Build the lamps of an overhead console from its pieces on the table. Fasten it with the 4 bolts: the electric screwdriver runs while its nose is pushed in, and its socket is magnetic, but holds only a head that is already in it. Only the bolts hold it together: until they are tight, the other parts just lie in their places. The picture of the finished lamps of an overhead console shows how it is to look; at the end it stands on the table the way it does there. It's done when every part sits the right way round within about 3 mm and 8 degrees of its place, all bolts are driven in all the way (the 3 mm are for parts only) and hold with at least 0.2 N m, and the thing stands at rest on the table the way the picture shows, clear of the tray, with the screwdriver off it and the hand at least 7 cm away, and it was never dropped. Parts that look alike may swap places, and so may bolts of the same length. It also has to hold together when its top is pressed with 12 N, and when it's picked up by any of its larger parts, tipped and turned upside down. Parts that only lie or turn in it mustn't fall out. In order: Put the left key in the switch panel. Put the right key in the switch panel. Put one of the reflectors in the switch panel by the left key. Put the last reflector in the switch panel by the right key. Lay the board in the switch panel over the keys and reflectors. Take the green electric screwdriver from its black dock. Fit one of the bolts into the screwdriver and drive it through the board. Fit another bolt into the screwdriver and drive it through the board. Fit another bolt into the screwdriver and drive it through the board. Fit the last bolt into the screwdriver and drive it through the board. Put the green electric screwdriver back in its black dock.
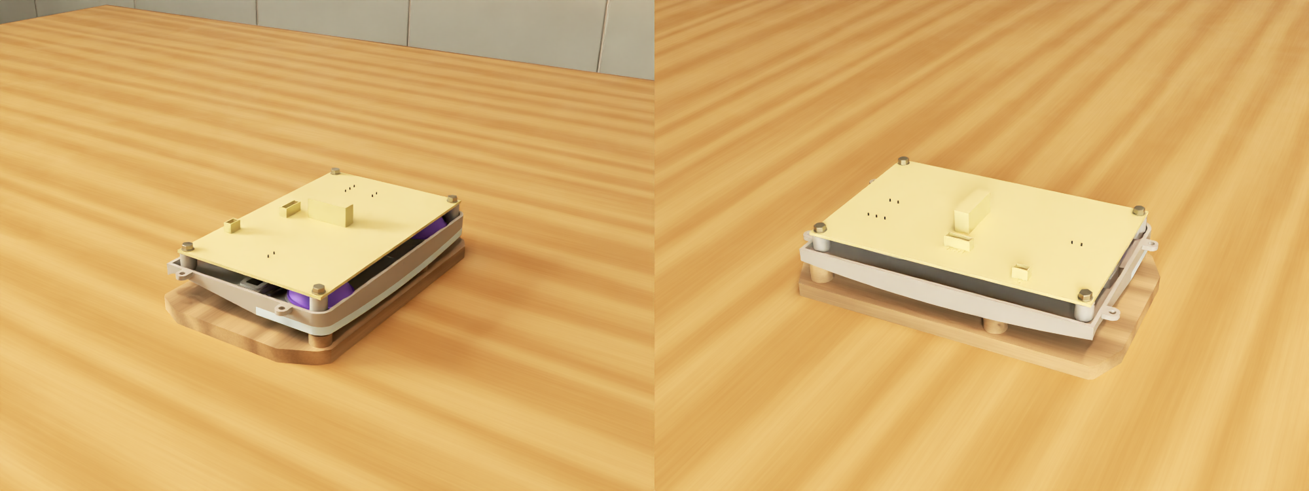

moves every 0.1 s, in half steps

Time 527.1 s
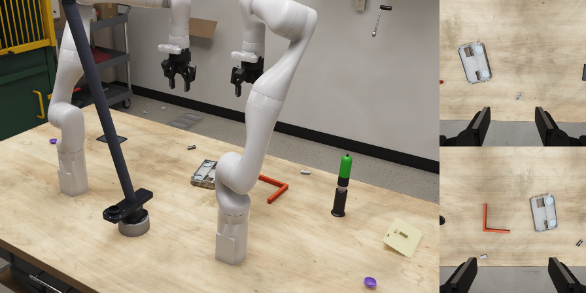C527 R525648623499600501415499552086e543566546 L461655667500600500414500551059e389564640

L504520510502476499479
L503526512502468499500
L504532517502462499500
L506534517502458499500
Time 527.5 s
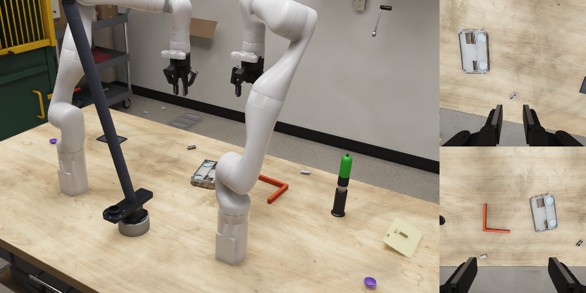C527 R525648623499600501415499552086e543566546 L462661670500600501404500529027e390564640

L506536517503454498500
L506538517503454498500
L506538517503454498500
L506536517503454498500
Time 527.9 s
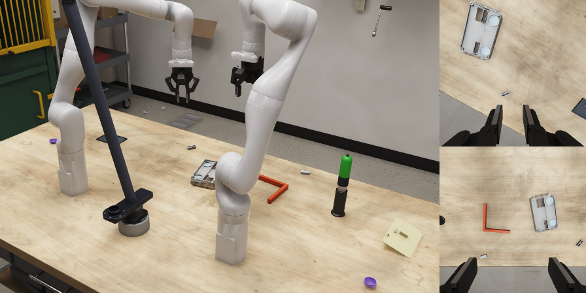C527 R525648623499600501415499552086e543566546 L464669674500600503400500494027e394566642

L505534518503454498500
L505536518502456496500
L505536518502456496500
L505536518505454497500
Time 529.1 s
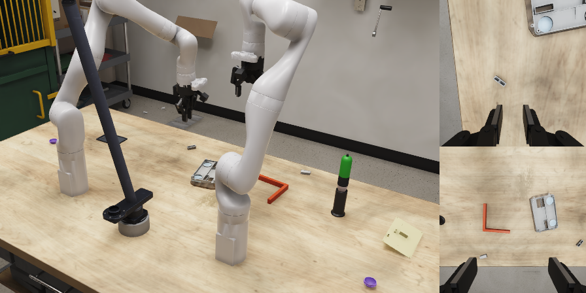C527 R525648623499600501415499552086e543566546 L467693685501599510455510411027e408571645

L507536519503454493500
L506536517501456494500
L502536518503454493500
L506536513503456493500
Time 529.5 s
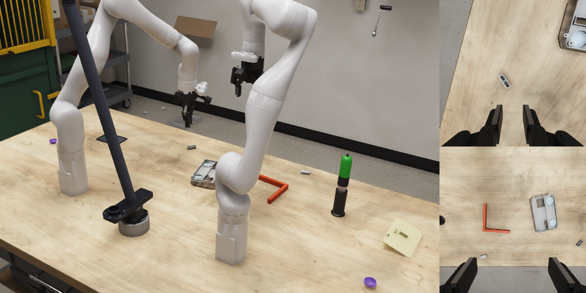C527 R525648623499600501415499552086e543566546 L469701689501599512489512401027e414574646

L505538516503456493500
L506536517503456493500
L506540517503460493500
L506540517503466493500
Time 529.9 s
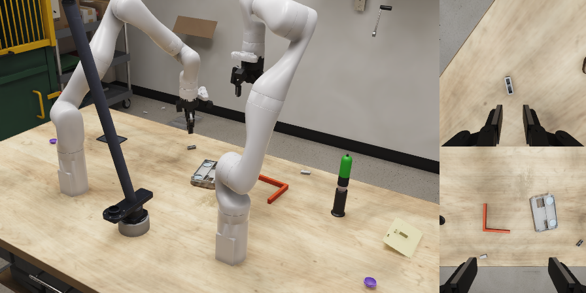C527 R525648623499600501415499552086e543566546 L470710693502599514522514403027e421578646

L504538517502472496500
L504534510501480497500
L503528505501490497500
L500520504502494499500
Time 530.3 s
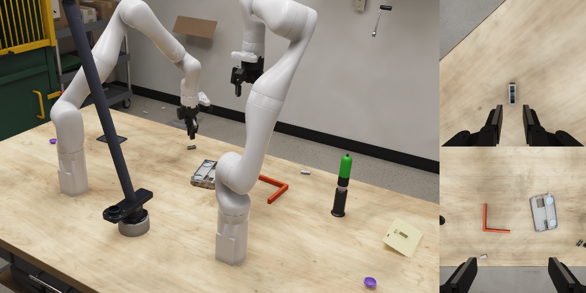C527 R525648623499600501415499552086e543566546 L471717695502599515537514408027e426582648

L500512500
L502506499
L501502502
hold
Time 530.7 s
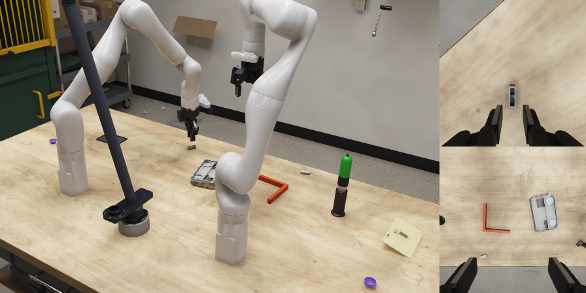C527 R525648623499600501415499552086e543566546 L471719695501599516538514409027e427583648

hold
hold
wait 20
L500502500
L500504500
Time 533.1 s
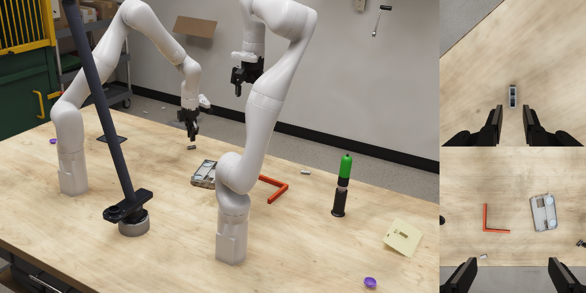C527 R525648623499600501415499552086e543566546 L471719695501599516538514409027e427583648

L498514501499500498500
L498526504
L499536506
L502538503
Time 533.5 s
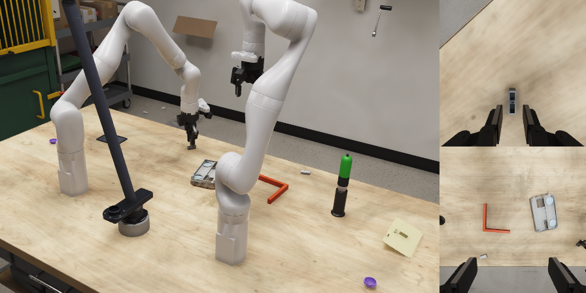C527 R525648623499600501415499552086e543566546 L471725696502599515538513408027e429586650

L503532505
L500524504
L502514503
L501508502
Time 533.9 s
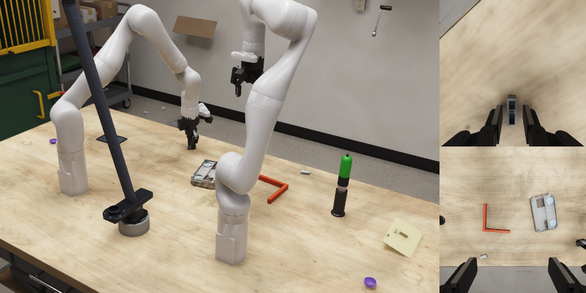C527 R525648623499600501415499552086e543566546 L471730697502599515538513408027e432589653

hold
L501500502500502500492
hold
L498500501500500500500
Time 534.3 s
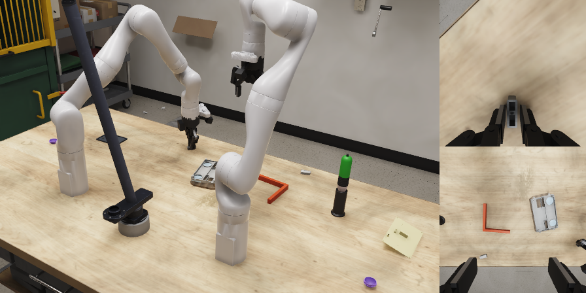C527 R525648623499600501415499552086e543566546 L471730697502599515537513408019e432589653

hold
hold
L502498499500500500496
hold
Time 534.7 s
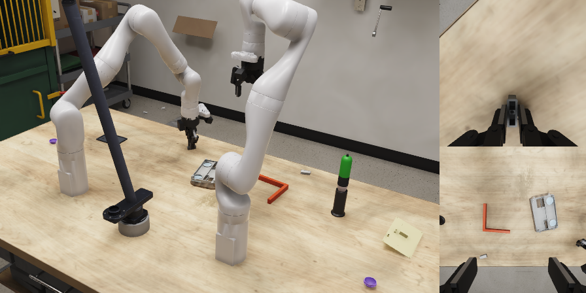C527 R525648623499600501415499552086e543566546 L471730697502599515538513408015e432589653

hold
L500500500500500500497
hold
L500502500500500500494
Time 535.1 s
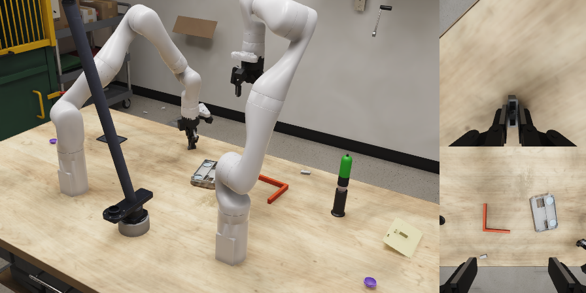C527 R525648623499600501415499552086e543566546 L471730697502599515538513408012e432589653

L498500501500500500494
L498500501500500500494
hold
hold
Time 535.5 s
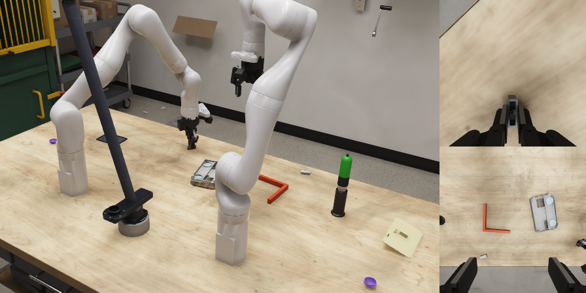C527 R525648623499600501415499552086e543566546 L471730697502599515538513408012e432589653

hold
hold
hold
hold
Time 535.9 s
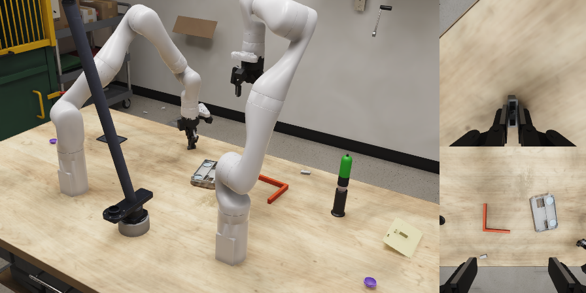C527 R525648623499600501415499552086e543566546 L471730697502599515538513408011e432589653

hold
hold
hold
hold
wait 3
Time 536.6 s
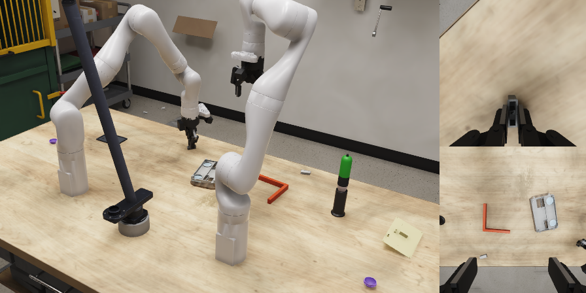C527 R525648623499600501415499552086e543566546 L471730697502599515538513408012e432589653

hold
hold
hold
hold
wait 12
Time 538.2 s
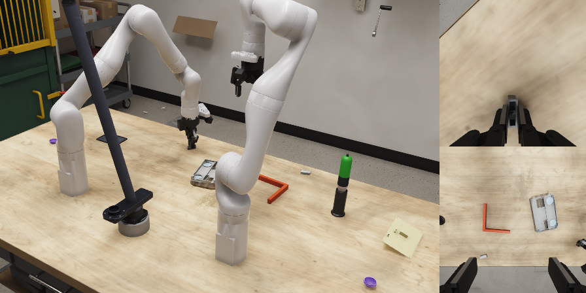C527 R525648623499600501415499552086e543566546 L471730697502599515538513408012e432589653

hold
hold
hold
hold
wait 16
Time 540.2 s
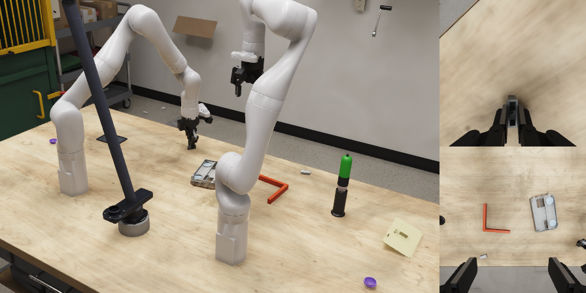C527 R525648623499600501415499552086e543566546 L471730697502599515538513408012e432589653

hold
hold
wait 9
R500500500500500500469
R503502501500502500500 L500498500
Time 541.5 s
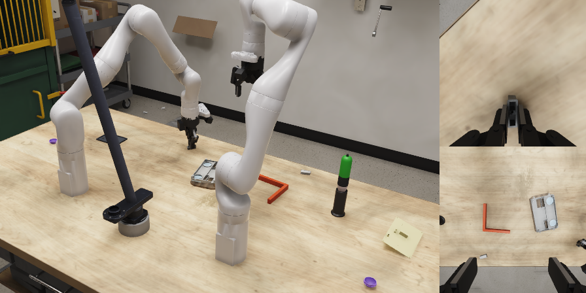C527 R525648623499600501415499552085e543566546 L471730697502599515538513408012e432589653

R506504501500506500500 L500494500
R511510502500514500500 L500484500
R516518506500524500500 L499474498
R524526511500534500500 L502468492499496498500e488482481
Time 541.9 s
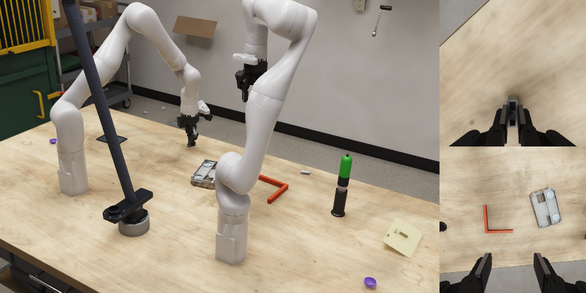C527 R528651624499600501423499563055e543566546 L471726697502599515538513408012e430587652

R530532514500542500500 L506466480496492498500
R535540514500548500500 L511466462495488496500
R537546517500554500500 L515468445494482494500
R538546516502556499500 L516472428491476494500
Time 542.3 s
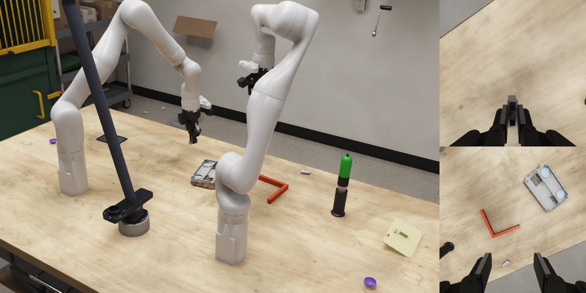C527 R534658627499600500447500585055e544567550 L473719689504599512547509412012e427582646

R540546515502556499500 L516478414489472493500
R542544514502556499500 L523484405487468491500
R545546514500556500500 L525488401487466491500
R543546515503556501500 L527490400486466492500
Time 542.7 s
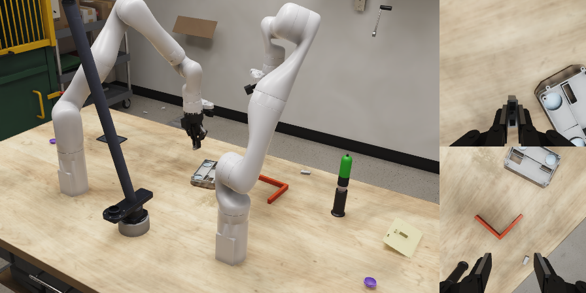C527 R544669630500600500487500599055e547570554 L477716669508600505566498425012e426578636

R542546518503556501500 L527490397484466494500
R540544518502554499500 L526492398484466494500
R540544515500554500500 L525494401484468494500
R540542515502556499500 L524494404485468495500
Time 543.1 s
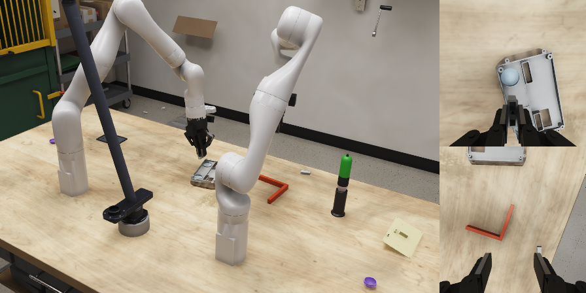C527 R553678634499600500529500596055e549572559 L483714648513599497583487445012e425576627

R543544515502556499500 L520496409485470495500
R541542516502556499500 L518502424486474497500
R545542514500556500500 L513510442489480498500
R544540517502554499500 L508518457492486498500
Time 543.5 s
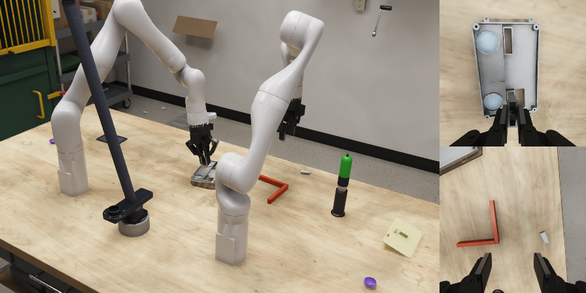C527 R563689638499600500570500571055e552576566 L487715630517598490592481465012e426575622

R543542515501556497500 L505520471494492499500
R543546515500556500500 L501520487497496499500
R541546516500554500500 L500516496
R542546518502556499500 L500510500
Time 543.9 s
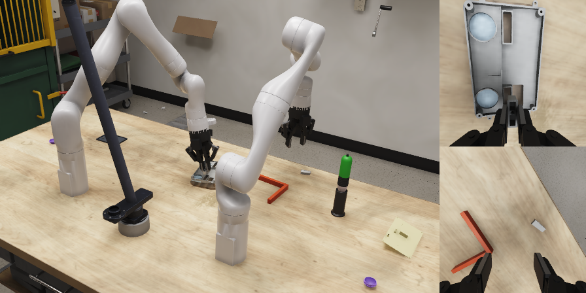C527 R572698640500600500591501541055e555582573 L488718627517598489593480469012e429577622

R541544519502556499500 L500504500
R541546516502556499500
R540546515500554500500
R539544513500550500500
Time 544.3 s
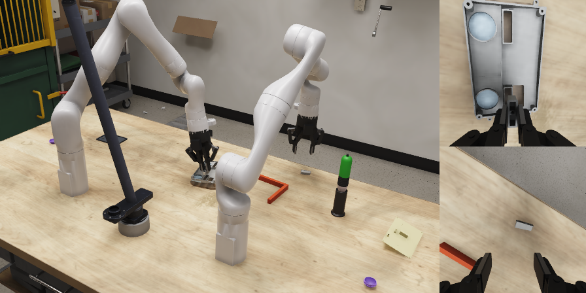C527 R580708644499600500600501499055e558588580 L488719627517598489593480469012e429577622

R534542512502542499500
R523542509502532499500
R517538508499524498500
R508530505499514498500
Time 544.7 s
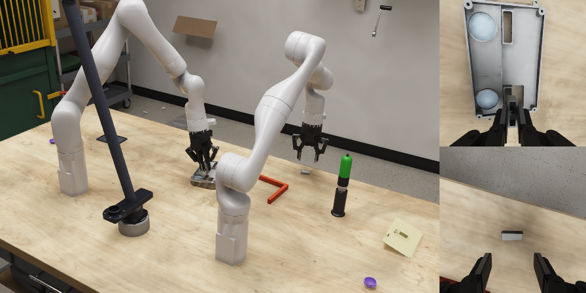C527 R586717646500600500596500473055e560594586 L488719627517598489593480468012e429577622

R502522503502506499500
R501514502
R500508500500500500500
R500504500
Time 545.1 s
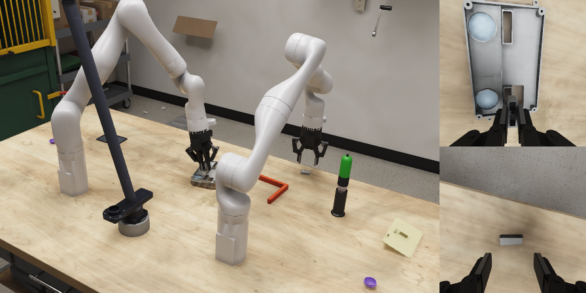C527 R587721647500600500595500470055e560595587 L488719627517598489593480468012e429577622

hold
hold
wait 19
L501502502
L501504502
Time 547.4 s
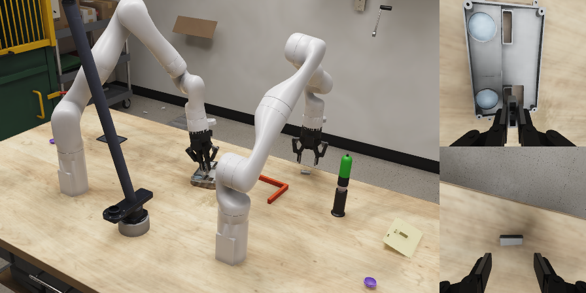C527 R587721647500600500596500470055e560595587 L488719627517598489593480468012e429577622

L501508502498500501500
L501508502497500499500
L499510503
L498510501
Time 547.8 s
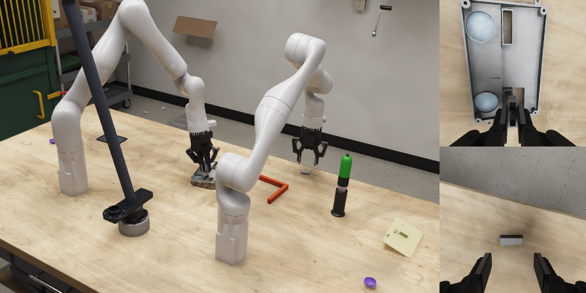C527 R587721647500600500596500470055e560595587 L488721627518598488593479469012e430578624

L498510501
L498508501
L498506501
L500506500
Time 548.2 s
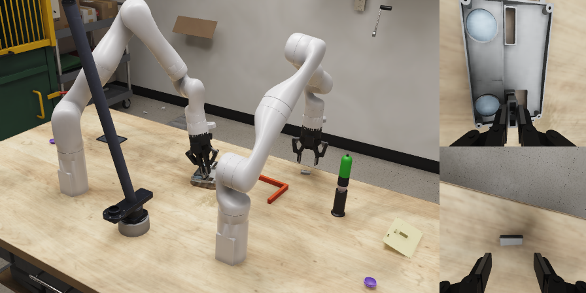C527 R587721647500600500596500470055e560595587 L487723627518598488593479469012e431579625

L499504503
L499504503501500502500
L499504503502500503500
L500504500505500504500
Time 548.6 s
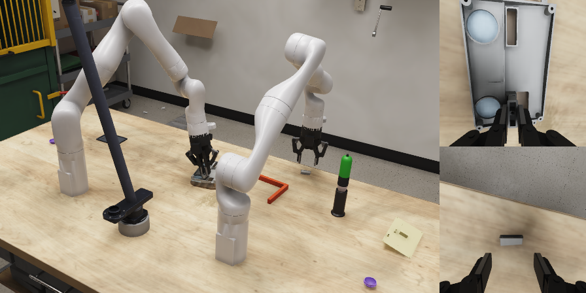C527 R587721647500600500596500470055e560595587 L487723628517598489593481469012e432580624

L500506500506500506500
L500506500506500506500
L501508502507500507500
L502504499507500507500
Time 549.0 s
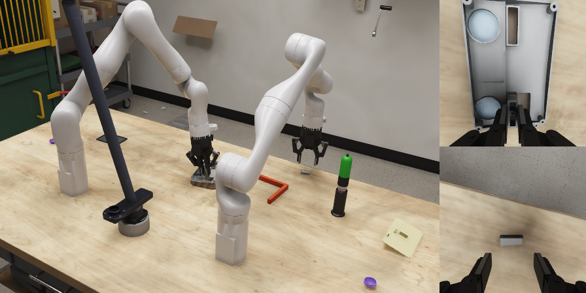C527 R587721647500600500596500470055e560596587 L487724628512599493594486468012e434581619

L500502500507500507500
L500502500506500506500
L502506499
L502506499501500502500
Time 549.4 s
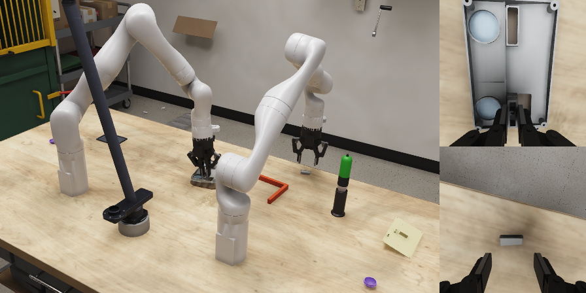C527 R587721647500600500596500470055e560596587 L488725628508600497594491467012e437582614

hold
hold
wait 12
L502500499500500500514
L502500499500500500507
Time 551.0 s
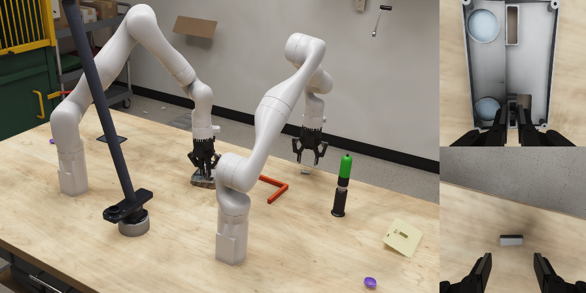C527 R587721647500600500596500470055e560595587 L488725628508600497594492467012e437583614

hold
hold
hold
L498500501
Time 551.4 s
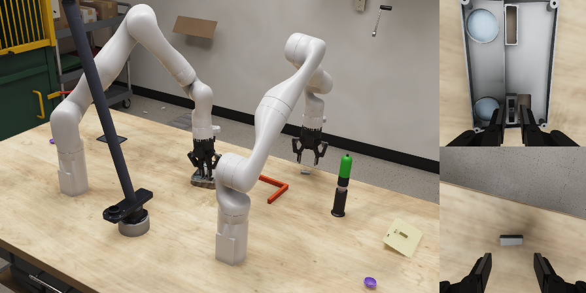C527 R587721647500600500596500470055e560595587 L488725628508600497594492467019e437583613

hold
L500500500
hold
L500496500
L500492500
L500480500
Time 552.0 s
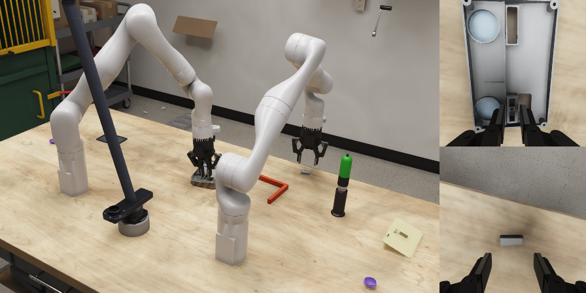C527 R587721647500600500596500470055e560595587 L488725628508600497594492467019e436582613

L498470501
L500464500
L500466500
L500474500
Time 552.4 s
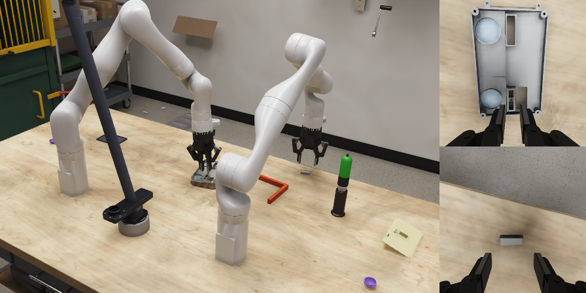C527 R587721647500600500596500470055e560596587 L488718628508600497594491467019e432579612

L501486502
L502496499
hold
L500500500
hold
L500500500
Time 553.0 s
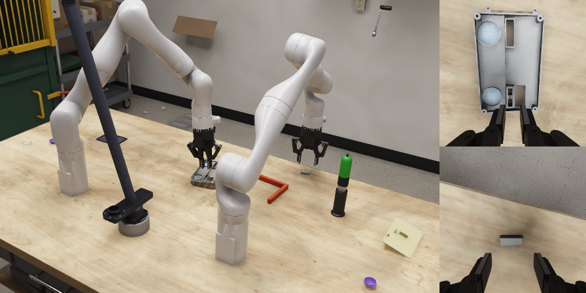C527 R587721647500600500596500470055e560596587 L488716628508600497594492467019e431578612

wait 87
R500502500
R499504498
R499512498
R497518499
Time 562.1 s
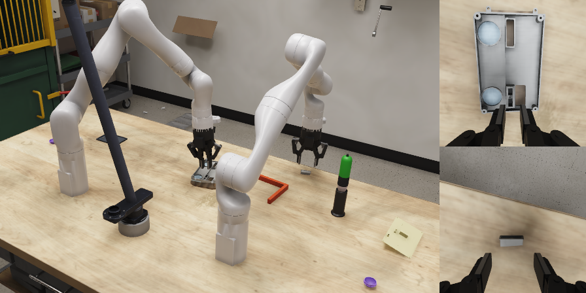C527 R586722647500600500596500470055e560596587 L488716628508600497594492467019e431578612

R497528499
R496534500
R498536501
R501528502
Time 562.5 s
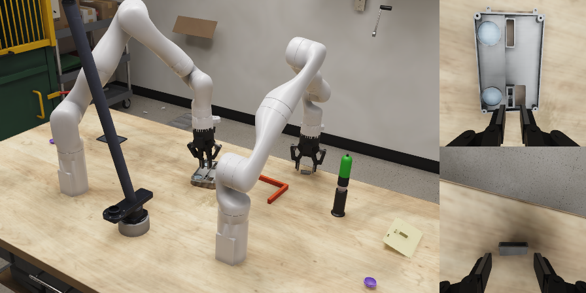C527 R586729647500600500596500470055e562599590 L488716628508600497594492467019e431578612

R502520503e511512502
R501514502
R499510498
hold
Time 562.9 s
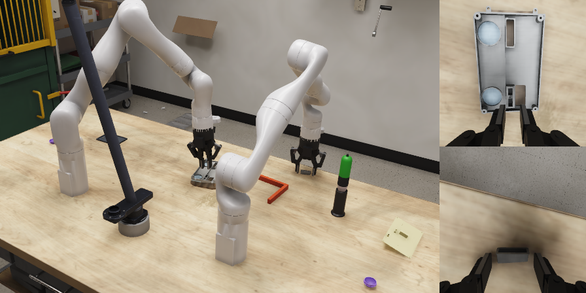C527 R586732647500600500595500470055e563601591 L488716628508600497594492467019e431578612

R500500500
R500500500500500500489
hold
hold
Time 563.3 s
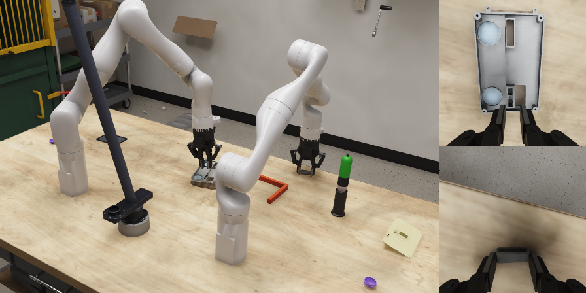C527 R586732647500600500595500470044e563601591 L488716628508600497594492467019e431578612

hold
R500500500500500500496
hold
R500500500500500500497
